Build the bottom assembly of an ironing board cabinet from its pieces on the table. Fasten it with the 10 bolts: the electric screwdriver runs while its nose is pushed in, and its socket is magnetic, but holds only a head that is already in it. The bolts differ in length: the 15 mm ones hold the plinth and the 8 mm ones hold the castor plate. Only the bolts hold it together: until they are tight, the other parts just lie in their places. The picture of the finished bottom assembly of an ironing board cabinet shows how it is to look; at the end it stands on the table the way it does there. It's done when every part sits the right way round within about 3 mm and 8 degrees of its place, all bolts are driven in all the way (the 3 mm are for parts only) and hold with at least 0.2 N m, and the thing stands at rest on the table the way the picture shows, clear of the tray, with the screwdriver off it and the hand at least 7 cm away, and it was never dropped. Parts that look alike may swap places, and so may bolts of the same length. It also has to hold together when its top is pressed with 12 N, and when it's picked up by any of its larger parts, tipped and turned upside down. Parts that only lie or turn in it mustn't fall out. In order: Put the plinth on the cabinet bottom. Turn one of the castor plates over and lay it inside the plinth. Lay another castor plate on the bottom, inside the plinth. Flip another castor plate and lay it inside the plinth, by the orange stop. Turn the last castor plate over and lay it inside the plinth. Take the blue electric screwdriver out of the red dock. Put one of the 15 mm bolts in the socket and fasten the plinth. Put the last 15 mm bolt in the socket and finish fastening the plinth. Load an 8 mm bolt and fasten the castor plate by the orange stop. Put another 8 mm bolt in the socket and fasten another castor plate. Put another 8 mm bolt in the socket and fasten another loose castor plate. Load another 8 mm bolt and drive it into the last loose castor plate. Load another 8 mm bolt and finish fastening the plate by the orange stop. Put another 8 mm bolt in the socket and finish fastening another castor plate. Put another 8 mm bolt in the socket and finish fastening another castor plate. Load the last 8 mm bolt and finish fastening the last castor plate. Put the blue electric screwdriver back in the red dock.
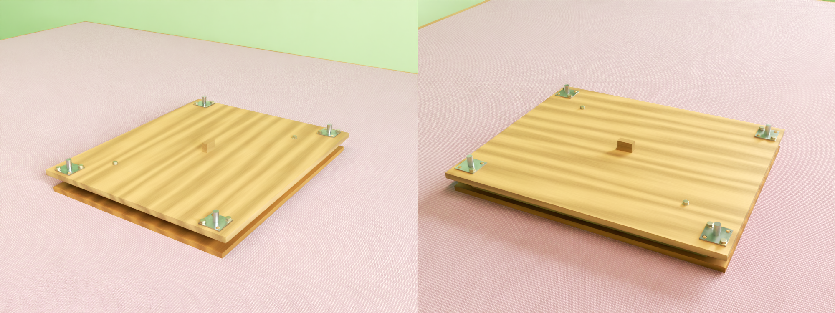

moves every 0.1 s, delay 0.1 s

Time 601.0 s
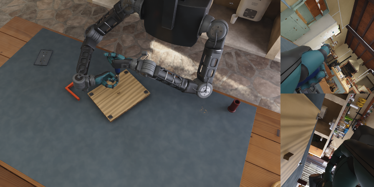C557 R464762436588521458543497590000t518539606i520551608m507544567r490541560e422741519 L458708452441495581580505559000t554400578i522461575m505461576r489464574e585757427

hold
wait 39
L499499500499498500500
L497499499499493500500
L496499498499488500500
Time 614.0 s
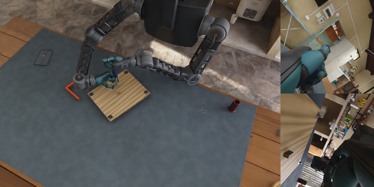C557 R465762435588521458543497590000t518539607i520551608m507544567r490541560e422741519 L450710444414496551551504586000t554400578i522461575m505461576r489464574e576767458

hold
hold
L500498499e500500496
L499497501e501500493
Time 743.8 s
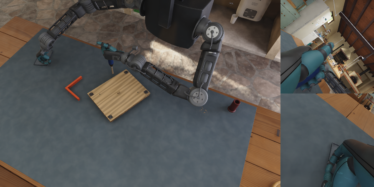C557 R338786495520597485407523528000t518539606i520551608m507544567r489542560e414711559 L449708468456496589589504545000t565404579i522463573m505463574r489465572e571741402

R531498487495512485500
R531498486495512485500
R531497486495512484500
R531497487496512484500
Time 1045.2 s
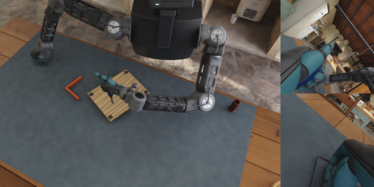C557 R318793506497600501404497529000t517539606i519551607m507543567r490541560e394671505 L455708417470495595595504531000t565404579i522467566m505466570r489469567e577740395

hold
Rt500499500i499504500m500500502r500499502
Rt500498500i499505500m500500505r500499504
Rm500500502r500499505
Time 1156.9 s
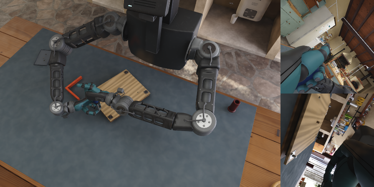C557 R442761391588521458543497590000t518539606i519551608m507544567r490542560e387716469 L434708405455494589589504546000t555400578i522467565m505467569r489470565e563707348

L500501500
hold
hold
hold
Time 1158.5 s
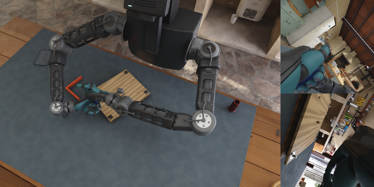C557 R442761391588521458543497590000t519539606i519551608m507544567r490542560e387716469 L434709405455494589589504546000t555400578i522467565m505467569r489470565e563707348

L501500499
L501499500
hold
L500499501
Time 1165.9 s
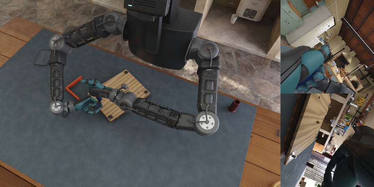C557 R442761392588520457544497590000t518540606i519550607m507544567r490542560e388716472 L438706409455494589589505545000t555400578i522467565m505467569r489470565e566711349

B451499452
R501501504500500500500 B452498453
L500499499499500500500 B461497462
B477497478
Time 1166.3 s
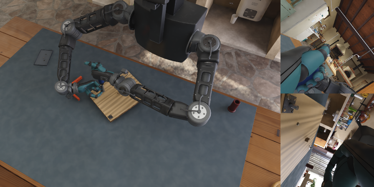C557 R443762421582521447555497583000t518540606i519550607m507544567r490542560e398716505 L441706439467493594594504533000t555400578i522467565m505467569r489470565e560710361

hold
hold
hold
hold
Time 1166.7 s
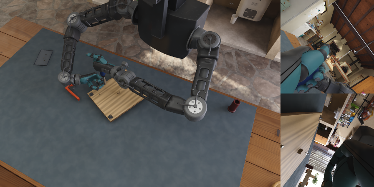C557 R443761429580521443558497581000t518540606i519550607m507544567r490542560e402716516 L442706447471494595595505530000t555400578i522467565m505467569r489470565e558710365

hold
hold
hold
hold
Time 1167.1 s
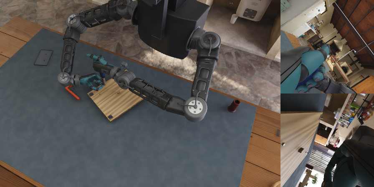C557 R443761429580521444558497581000t518540606i519550607m507544567r490542560e402716515 L442706447471494595595505530000t555400578i522467565m505467569r489470565e558710365

hold
hold
hold
hold
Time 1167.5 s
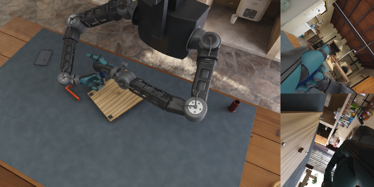C557 R443761429580521444558497581000t518540606i519550607m507544567r490542560e402716516 L442706447471494595595505530000t555400578i522467565m505467569r489470565e558710365

hold
hold
hold
hold
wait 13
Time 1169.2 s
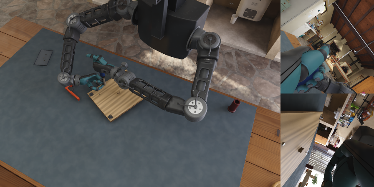C557 R443761429580521444558497581000t518540606i519550607m507544567r490542560e402716516 L442706447471494595595505530000t555400578i522467565m505467569r489470565e558710365

hold
hold
hold
hold
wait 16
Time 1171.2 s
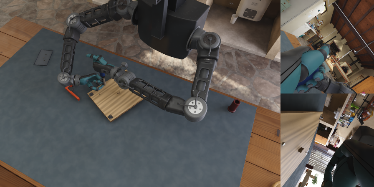C557 R443761429580521444558497581000t518540606i519550607m507544567r490542560e402716516 L442706447471494595595505530000t555400578i522467565m505467569r489470565e558710365

hold
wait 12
R497500504501500501500
R493501512502500503500
R488502523503501506500m500500501
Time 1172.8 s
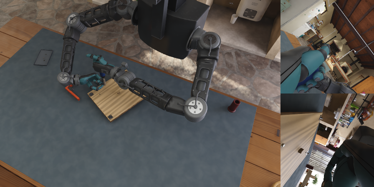C557 R442761430580522444558497581000t518540606i519550607m507544567r490542560e402716516 L442706446471494595595505530000t555400578i522467565m505467569r489470565e558710365

R483503534504502509500t500501500i500502500m500500502r500499503
R479503541505502511500t500498500i499506501r500499505 L496502501499499500500
R477502546506501512500i499506501m500500502r500499505 L489505501499497500500
R477502547507501513500t500497501i499505501m500500502 L481511501498494499500
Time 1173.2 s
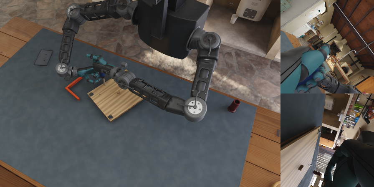C557 R435763444575536444560500580000t518539606i519554607m507544569r490541564e401709528 L441707447470494595595505531000t555400578i522467565m505467569r489470565e558711365

R478502547508502513500m500500502 L473516501498491499500
R480502546508502513500t500498500i500502500m500500502r500500501 L467522502499489500500
R480502546508501513500m500500502 L465525501500486501500
R479501546508501514500t500498500i500502500m500500502 L465525500500484501500
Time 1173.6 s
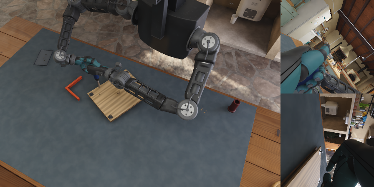C557 R426765464564555447562503578000t518536606i518558608m507544572r490540566e404699543 L429714447458495591591505542000t555400578i522467565m505467569r489470565e553728375

R478500547508501514500 L467524498500482500500
R478499546509500514500t500498500i500502500m500500502 L473523498501485500500
R478499546510500515500 L482523498501489500500
R479498544510500515500 L491519498500494500500
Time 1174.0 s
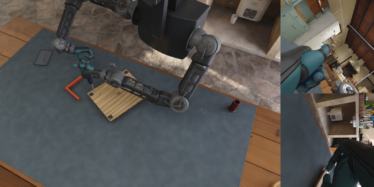C557 R416766484551573454562506578002t518534606i519560608m507544574r490540566e409688555 L416724446440494580580505560000t555400578i522467565m505467569r489470565e549751400

R480497543510500514500 L497515498
R481496543510500514500e517483520 L499509499
R480496544511499514500
R481496545512499514500
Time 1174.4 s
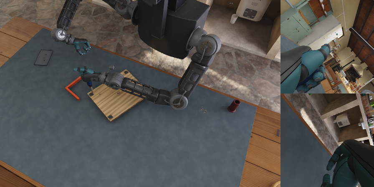C557 R407765503534587465561508579003t518534606i519560608m507544574r490540566e416680564 L414730445437494578577505563000t555400578i522467565m505467569r489470565e550755406

R481496546513498514500
R481494545513498514500
R481493545513498514500
R484493542513498513500
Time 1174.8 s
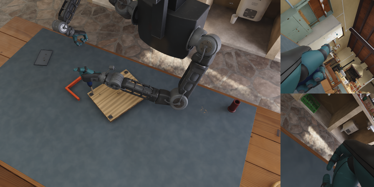C557 R399763522516597482558505582003t518534606i519560608m507544574r490540566e423672570 L414730446437494578577505563000t555400578i522467565m505467569r489470565e550754406

R487494537512497511500
R491495528510498508500
R493497519507499505500
R496499510504499503500
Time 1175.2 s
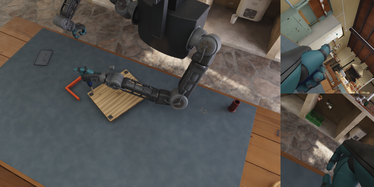C557 R393761537502600498555500584003t518534606i519560608m507544574r490540566e428666573 L414730446437494578577505563000t555400578i522467565m505467569r489470565e550754406

R498500504
hold
hold
hold
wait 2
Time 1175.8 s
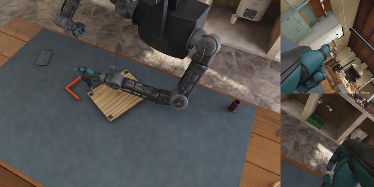C557 R392761539501600500554499584003t518534606i519560608m507544574r490540566e428665573 L414730446437494578577505563000t555400578i522467565m505467569r489470565e550754406

hold
hold
hold
hold
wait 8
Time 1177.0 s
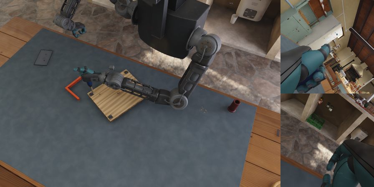C557 R392761539501600500554499584003t518534606i519560608m507544574r490540566e428665573 L414730446437494578577505563000t555400578i522467565m505467569r489470565e550754406

hold
hold
hold
hold
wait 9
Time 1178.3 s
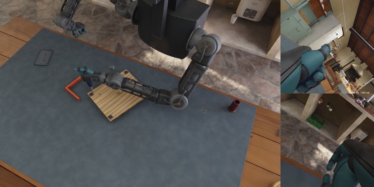C557 R392761539501600500554499584003t518534606i519560608m507544574r490540566e428665573 L414730446437494578577505563000t555400578i522467565m505467569r489470565e550754406

hold
hold
hold
hold
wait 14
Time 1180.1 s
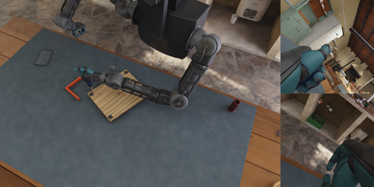C557 R392761539501600500554499584003t518534606i519560608m507544574r490540566e428665573 L414730446437494578577505563000t555400578i522467565m505467569r489470565e550754406

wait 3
L499502500
L499505500
L499506500
L499506500
L500504500
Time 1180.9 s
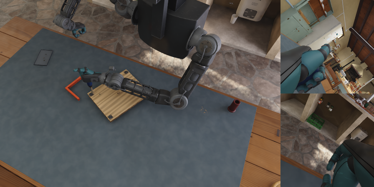C557 R392761539501600500554499584003t518534606i519560608m507544574r490540566e428665573 L414732446437494578577505563000t555400578i522467565m505467569r489470565e550754406

hold
L500500500
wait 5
L499500500
hold
L500501500
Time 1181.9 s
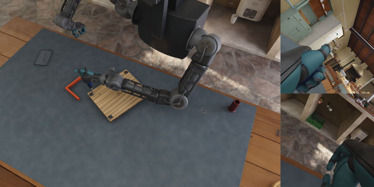C557 R392761539501600500554499584003t518534606i519560608m507544574r490540566e428665573 L414733446437494578577505563000t555400578i522467565m505467569r489470565e550755407

hold
L500501500
hold
hold
L500500500
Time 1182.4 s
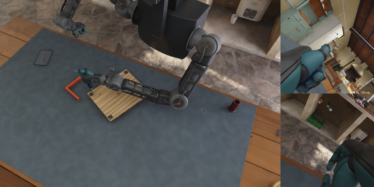C557 R392761539501600500554499584003t518534606i519560608m507544574r490540566e428665573 L414733446437494578577505563000t555400578i522467565m505467569r489470565e550755407

L500501500
hold
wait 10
L500501500
L500504500
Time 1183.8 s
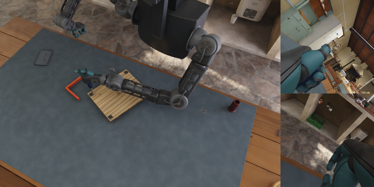C557 R392761539501600500554499584003t518534606i519560608m507544574r490540566e428665573 L414734446437494578577505563000t555400578i522467565m505467569r489470565e550755407

L500507500
L500508500m500497494
L500508499
L500507499
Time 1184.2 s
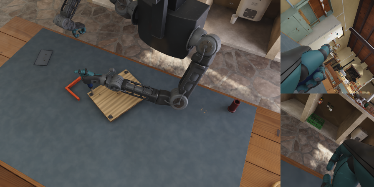C557 R392761539501600500554500584003t518534606i519560608m507544574r490540566e428665573 L414735446437494578577506563000t555400578i522467565m505467568r489470565e550755407

hold
L501507499
L501507499
hold
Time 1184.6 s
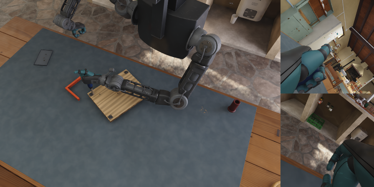C557 R392761539501600500554499584003t518534606i519560608m507544574r490540566e428665573 L414735446437494578577506563000t555400578i522467565m505467568r489470565e550755407

hold
L501507499
hold
hold
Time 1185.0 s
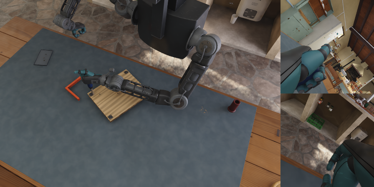C557 R392761539501600500554499584003t518534606i519560608m507544574r490540566e428665573 L414736446437494578577506563000t555400578i522467565m505467568r489470565e550755407

L501507499
hold
L501508499
hold
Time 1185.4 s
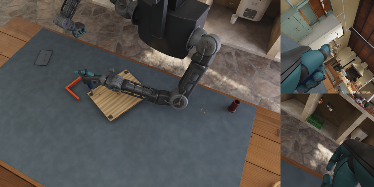C557 R392761539501600500554499584003t518534606i519560608m507544574r490540566e428665573 L414736446437494578577506563000t555400578i522467565m505467568r489470565e550755407

hold
hold
hold
hold
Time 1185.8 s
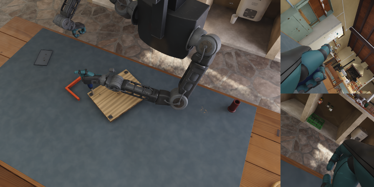C557 R392761539501600500554500584003t518534606i519560608m507544574r490540566e428665573 L414736446437495578577506563000t555400578i522467565m505467568r489470565e550755407

hold
hold
hold
hold
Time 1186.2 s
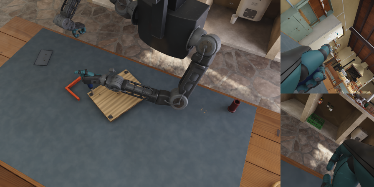C557 R392761539501600500554499584003t518534606i519560608m507544574r490540566e428665573 L414736446437495578577506563000t555400578i522467565m505467568r489470565e550755407

L501508499
hold
hold
hold
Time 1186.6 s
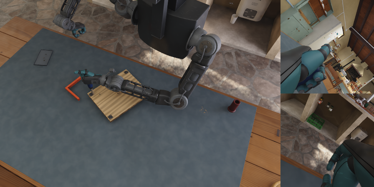C557 R392761539501600500554500584003t518534606i519560608m507544574r490540566e428665573 L414736446437494578577506563000t555400578i522467565m505467568r489470565e550755407

hold
hold
hold
hold
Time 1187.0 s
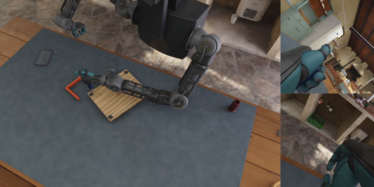C557 R392761539501600500554499584003t518534606i519560608m507544574r490540566e428665573 L414736446437495578577506563000t555400578i522467565m505467568r489470565e550755407

hold
L501508499
hold
hold
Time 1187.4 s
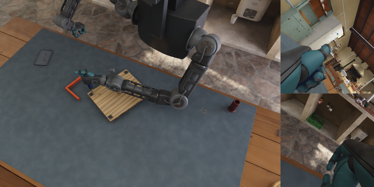C557 R392761539501600500554499584003t518534606i519560608m507544574r490540566e428665573 L414736446437495577577506563000t555400578i522467565m505467568r489470565e550755407

hold
hold
hold
hold
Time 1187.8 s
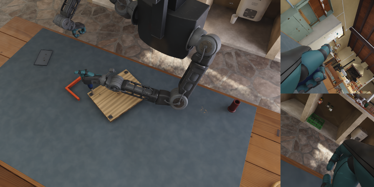C557 R392761539501600500554499584003t518534606i519560608m507544574r490540566e428665573 L414736446437495578577506563000t555400578i522467565m505467568r489470565e550755407

hold
hold
hold
hold
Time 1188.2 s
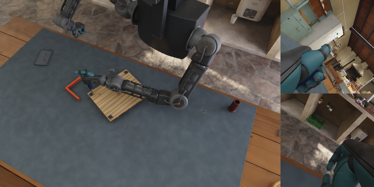C557 R392761539501600500554500584003t518534606i519560608m507544574r490540566e428665573 L414736446437495578577506563000t555400578i522467565m505467568r489470565e550755407

hold
hold
hold
hold
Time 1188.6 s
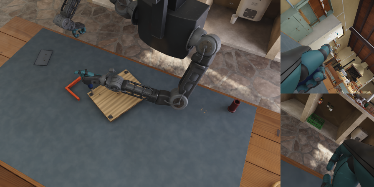C557 R392761539501600500554500584003t518534606i519560608m507544574r490540566e428665573 L414736446437495578577506563000t555400578i522467565m505467568r489470565e550755407

hold
hold
hold
hold
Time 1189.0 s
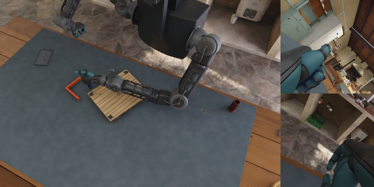C557 R392761539501600500554500584003t518534606i519560608m507544574r490540566e428665573 L414736446437495578577506563000t555400578i522467565m505467568r489470565e550755407

hold
hold
hold
hold
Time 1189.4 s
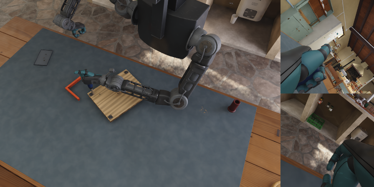C557 R392761539501600500554500584003t518534606i519560608m507544574r490540566e428665573 L414736446437495578577506563000t555400578i522467565m505467568r489470565e550755407

hold
hold
hold
hold
